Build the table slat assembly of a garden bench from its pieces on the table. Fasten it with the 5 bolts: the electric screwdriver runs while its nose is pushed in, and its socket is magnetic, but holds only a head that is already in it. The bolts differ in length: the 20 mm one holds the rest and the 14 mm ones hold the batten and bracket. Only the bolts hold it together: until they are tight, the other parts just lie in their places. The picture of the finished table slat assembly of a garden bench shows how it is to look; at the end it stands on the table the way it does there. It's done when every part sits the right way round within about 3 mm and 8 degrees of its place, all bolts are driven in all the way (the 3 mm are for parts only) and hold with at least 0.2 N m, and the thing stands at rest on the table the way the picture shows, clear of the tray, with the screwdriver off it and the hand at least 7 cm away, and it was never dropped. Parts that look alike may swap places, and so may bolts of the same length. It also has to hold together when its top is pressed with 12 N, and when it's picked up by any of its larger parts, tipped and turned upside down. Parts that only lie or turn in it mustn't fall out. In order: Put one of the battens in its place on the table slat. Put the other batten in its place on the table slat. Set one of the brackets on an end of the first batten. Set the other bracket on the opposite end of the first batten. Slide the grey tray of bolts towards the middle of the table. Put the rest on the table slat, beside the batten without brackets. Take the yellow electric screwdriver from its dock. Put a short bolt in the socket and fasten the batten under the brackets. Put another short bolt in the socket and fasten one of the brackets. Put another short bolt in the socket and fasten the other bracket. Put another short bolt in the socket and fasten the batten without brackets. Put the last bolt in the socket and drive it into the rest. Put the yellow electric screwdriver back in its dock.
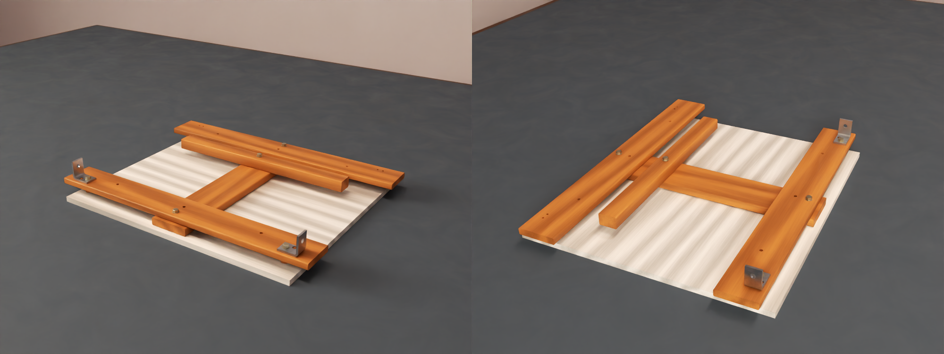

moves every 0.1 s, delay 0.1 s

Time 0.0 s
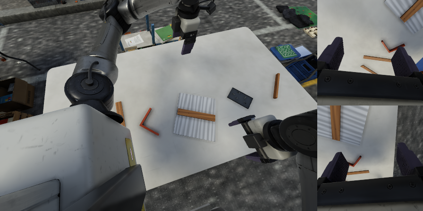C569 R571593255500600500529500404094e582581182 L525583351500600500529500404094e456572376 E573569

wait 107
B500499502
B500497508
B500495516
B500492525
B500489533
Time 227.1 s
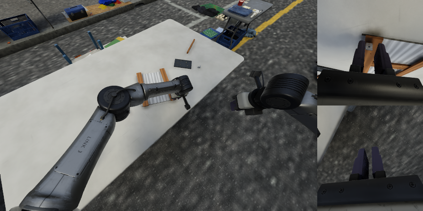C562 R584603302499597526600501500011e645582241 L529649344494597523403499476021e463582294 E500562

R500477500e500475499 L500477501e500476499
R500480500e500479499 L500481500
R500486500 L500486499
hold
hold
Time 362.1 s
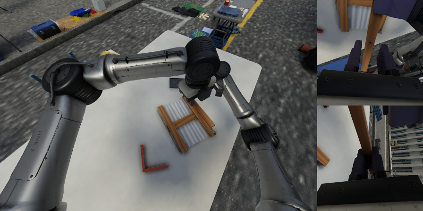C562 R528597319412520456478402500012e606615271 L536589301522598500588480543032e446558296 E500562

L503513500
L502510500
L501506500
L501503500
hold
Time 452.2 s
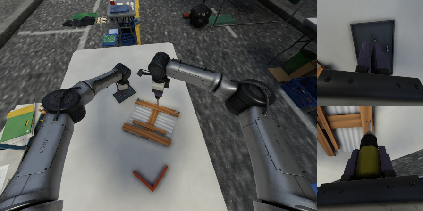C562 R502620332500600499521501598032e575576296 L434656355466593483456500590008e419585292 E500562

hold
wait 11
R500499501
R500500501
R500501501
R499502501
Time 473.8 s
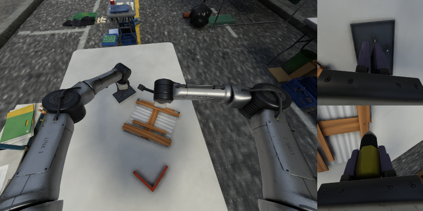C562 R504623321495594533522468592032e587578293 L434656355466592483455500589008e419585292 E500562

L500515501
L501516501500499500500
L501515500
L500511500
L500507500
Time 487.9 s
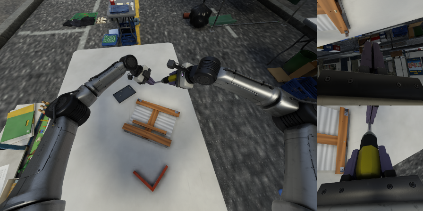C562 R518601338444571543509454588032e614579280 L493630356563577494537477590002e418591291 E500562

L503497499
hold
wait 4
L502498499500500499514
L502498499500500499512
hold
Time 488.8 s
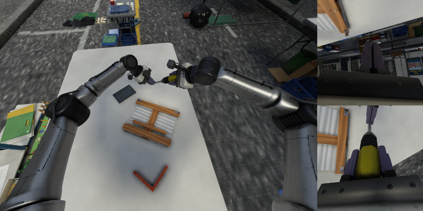C562 R518601338444571543509454588032e614579280 L493629356563577494537476590001e418591291 E500562

hold
hold
hold
hold
hold
hold
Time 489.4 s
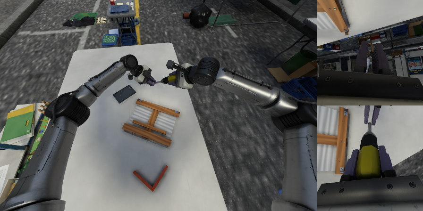C562 R517602339444571543509453588032e614579280 L494629355564577494537476590013e418591291 E500562

hold
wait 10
R501498499 L497499501
R503496498500500500500 L493497502
R506496495499500498500 L486494504499500501500
R509498493496499494500 L480492506498499502500
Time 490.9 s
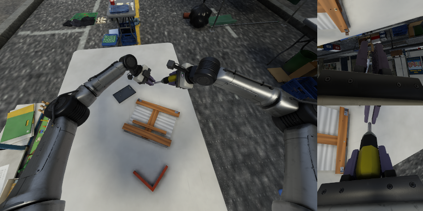C562 R518601338444571543509454588032e614579280 L492628356564577494537476590013e417591291 E500562

R511504489493499489500 L473495506496496504500
R512508486490499486500 L469500504493492507503
R513514484487498482500 L466508501490487511500
R514517483485497479500 L465514499487482514500e487490498
R514518482485497478500 L465518497485479517495
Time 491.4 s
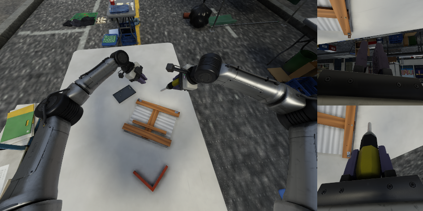C562 R524604332460587531498466594032e614574280 L479628357557582492529489595016e412588290 E500562

R514517482485498479500 L464520497485478518494
R513518484486498481500 L464522496486477519500
R512519487488498484500 L464522496488476519500
R508519491491498488500 L463521496489475519500
R505517495494499493500 L462521496491475519500
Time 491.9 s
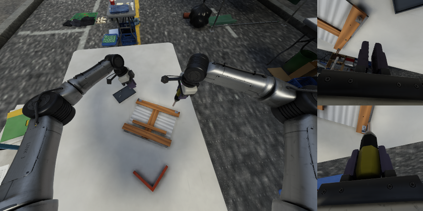C562 R530614324493600506487493599032e607570285 L460638356532594488488517598010e408584289 E500562

R502512497497500497500 L463521496492475520500e497496499
R501507499 L464521496493475520500
R500503500 L464520496495475520500
L464519497497475520503
L467517497498478518500
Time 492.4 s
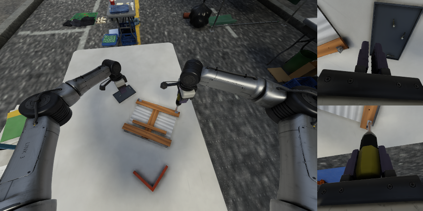C562 R532620322500600500486500599032e605573286 L441649353505598483440517578010e406584288 E500562

L473514498499481515500
L482510498500487511500
R501498501500500499500 L489506499500492507495
L495503500500496504500
R500499500500500500500
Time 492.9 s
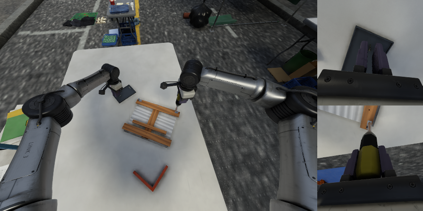C562 R532620322500600500486500599032e605572286 L428656352487597480417500556013e407586288 E500562

R500499500 L500500500500500500504
hold
hold
hold
hold
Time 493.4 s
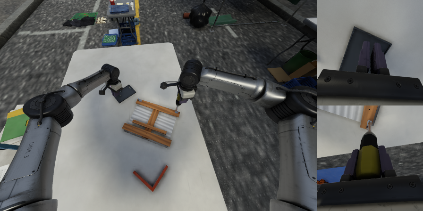C562 R532620322500600500486500599032e605572286 L427656352486597480417500555007e407586288 E500562

hold
hold
hold
hold
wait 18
R500500500
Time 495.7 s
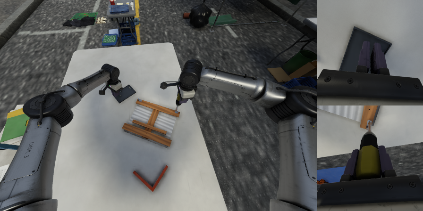C562 R532620322500600500486500599032e605572286 L427656352486597480417500555007e407586288 E500562

R500501500
R501502500
R501501500
hold
hold
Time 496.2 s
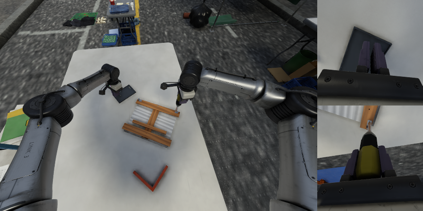C562 R532621322500600500486500599032e605573286 L427656352486597480417500555007e407586288 E500562

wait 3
R500499500
hold
R500500500
R500502500
R500503500
R499503500
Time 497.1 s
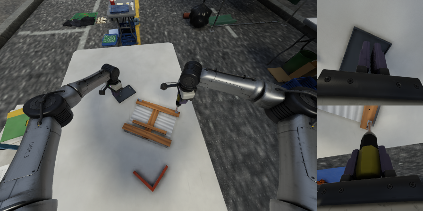C562 R532622322500600500486500599032e605573286 L427656352486597480417500555007e407586288 E500562

R500502500
hold
hold
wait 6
R499500501
R499502501
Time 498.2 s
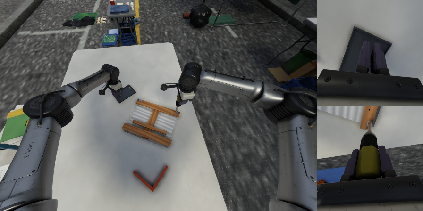C562 R532623322500600500486500599032e605574286 L427656352486597480417500555007e407586288 E500562

R500503501
R500503500
hold
R500501500
R500502500 L500500500
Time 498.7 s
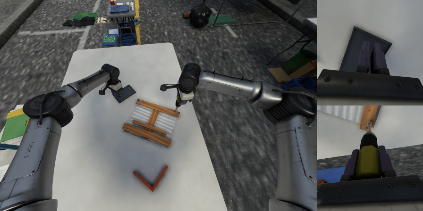C562 R532624322500600500486500599032e605575286 L427656352486597480417500555007e407586288 E500562

Re500498500
hold
R500502500
R500503500
hold
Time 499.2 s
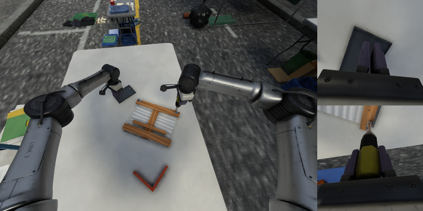C562 R532624322500600500486500599032e605574286 L428657352486597480417500555007e407586288 E500562

R500503500
hold
R500504500
hold
hold
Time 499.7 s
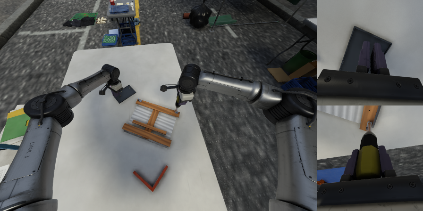C562 R532625322500600500486500599032e605575286 L428657352486597480417500555007e407586288 E500562

hold
hold
hold
R500503499
R500504499
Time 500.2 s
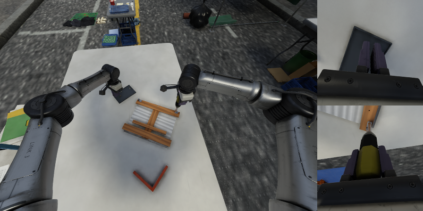C562 R532625322500600500486500599032e605575286 L428657352486597480417500555007e407586288 E500562

R500504500
hold
hold
hold
hold
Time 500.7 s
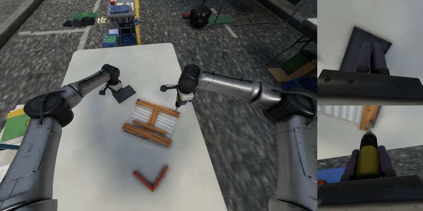C562 R532625322500600500486500599032e605575286 L428657352486597480417500555007e407586288 E500562

hold
hold
R500503499
hold
hold
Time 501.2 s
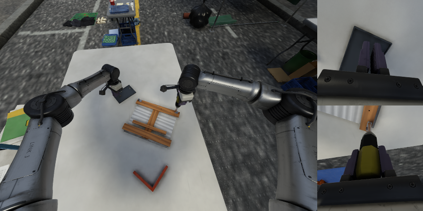C562 R532625322500600500486500599032e605575286 L428657352486597480417500555007e407586288 E500562

R500503500
hold
hold
hold
R500503500
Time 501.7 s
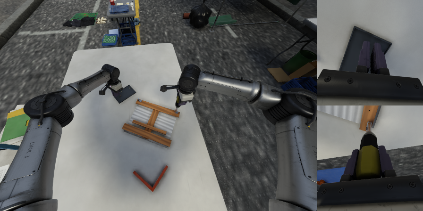C562 R532625322500600500486500599032e605575286 L428657352486597480417500555007e407586288 E500562

hold
R500504500
hold
hold
hold
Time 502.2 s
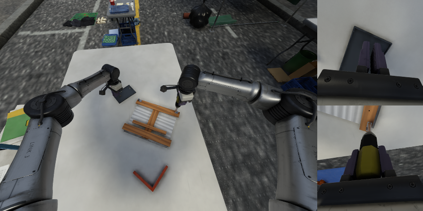C562 R532626322500600500486500599032e605575286 L428657352486597480417500555007e407586288 E500562

hold
hold
hold
hold
hold
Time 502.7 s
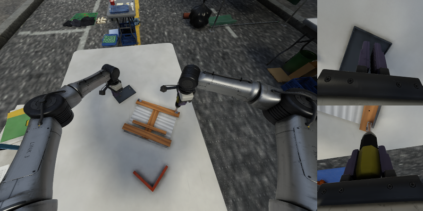C562 R532626322500600500486500599032e605575286 L428657352486597480417500555007e407586288 E500562

R500504500
hold
hold
hold
hold
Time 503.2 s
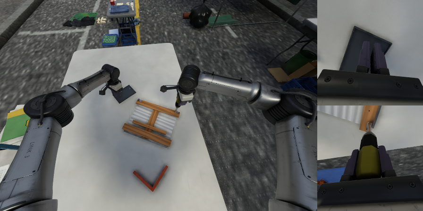C562 R532626322500600500486500599032e605575286 L428657352486597480417500555007e407586288 E500562

R500503499
hold
hold
hold
R500503500
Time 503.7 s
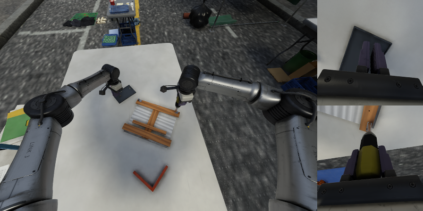C562 R532626322500600500486500599032e605575286 L428657352486597480417500555007e407586288 E500562

hold
R500504500
hold
hold
hold
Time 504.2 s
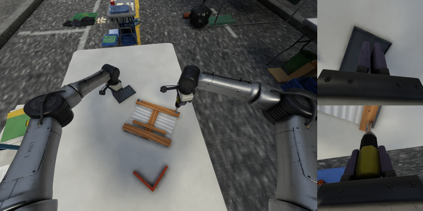C562 R532626322500600500485500599032e605576286 L428657352486597480417500555007e407586288 E500562

hold
hold
hold
hold
hold
hold
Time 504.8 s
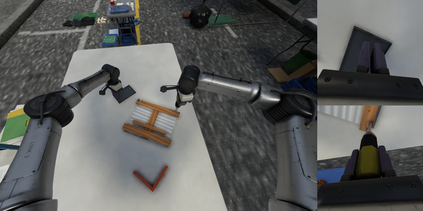C562 R532626322500600500486500599032e605576286 L428657352486597480417500555007e407586288 E500562

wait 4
R500501499
R499500497502500500500
R498500492506500499500
R497500486511500498500
R496501482514500497500
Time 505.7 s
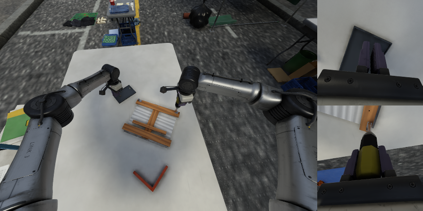C562 R532626321501600504486496599032e605575285 L428657352486597480417500555007e407586288 E500562

R496503481515500497500
R496503481515500497500
R496501483513500498500
R497497489508500498500e498496501
R499492495503500499500
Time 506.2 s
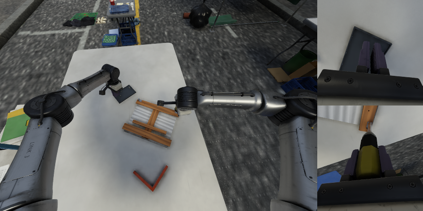C562 R530627311506595531485471594032e607575285 L428657352486597480417500555007e407586288 E500562

R500491499
R500494500
R500495500
hold
hold
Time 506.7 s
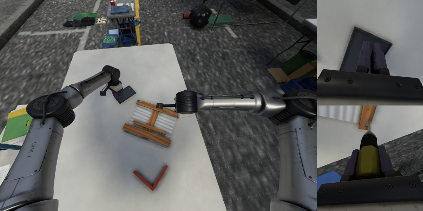C562 R529626310507594533485468594032e607575285 L428659352486597480417500555007e408587288 E500562

hold
hold
hold
R500499500501500500500
hold
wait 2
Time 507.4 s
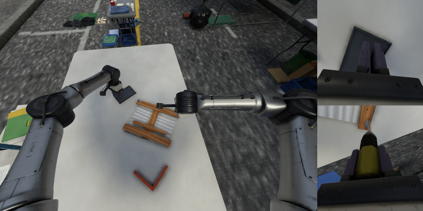C562 R529626310507594534485468593032e607575285 L428658352486597480417500555007e408587288 E500562

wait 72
L500501500
L500504500
L500508500
L500513500500499500500
L500516500
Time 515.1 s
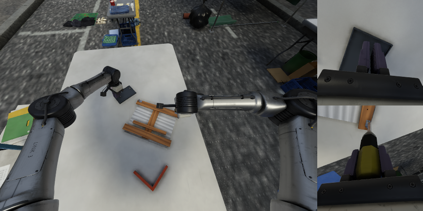C562 R529626310507594534485468593032e607575285 L427661352486597480417500555007e408588288 E500562

L500516500499499500500
L500514501500499500500
L500510501500499500500
L500506500
L501503500
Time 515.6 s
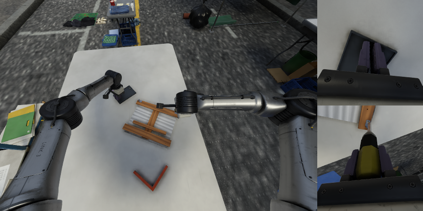C562 R529626310507594534485468593032e607575285 L427668352487597479416500554007e412593288 E500562

hold
L500501501500500500493
R500499500
hold
hold
hold
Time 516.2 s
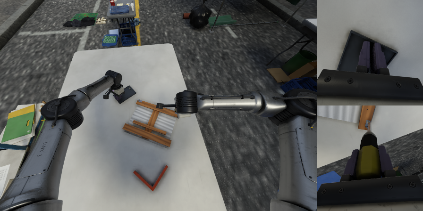C562 R529626310507594534485468593032e607575285 L427668352487597479416500554007e413593288 E500562

hold
hold
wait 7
L501501500
L502501501
L504500503
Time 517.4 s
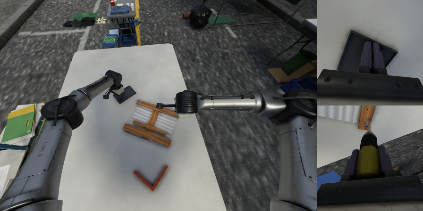C562 R529626310507594534485468593032e607575285 L427668352487597479416500554002e413593288 E500562

L506500504
L506500504
L504499504
L502499503
hold
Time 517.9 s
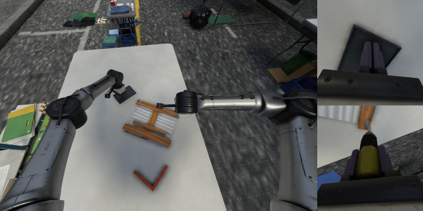C562 R529626310507594534485468593032e607575285 L430668354487597479416500554002e416594289 E500562

hold
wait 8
L500500500500500500514
L500500500500500500507
hold
hold
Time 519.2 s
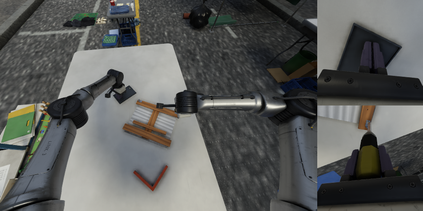C562 R529626310507594534485468593032e607575285 L430668354487597479416500554006e417594290 E500562

hold
L500501501502500499500
L500501501505500497500
L500501500507500496500
L501502499508501494500
L502502499508501494500e476517485
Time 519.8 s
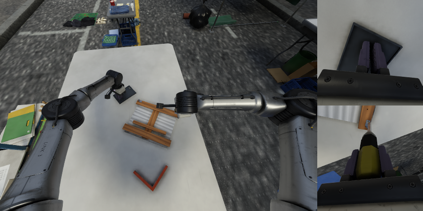C562 R529626310507594534485468593032e607575285 L430668355490598485416500554007e412593288 E500562

L501502499508501494500e479531480
L499502499508500495500e483534479
L497501501507500496500e490525484
L498502501
hold
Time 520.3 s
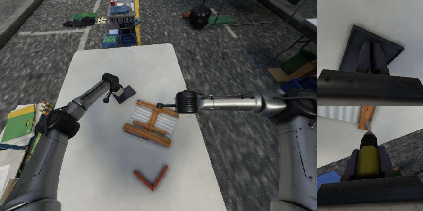C562 R529626310507594534485468593032e607574285 L430669354500600499416500555007e402606279 E500562

hold
L500500501500499500493
hold
L500500500500500500500
hold
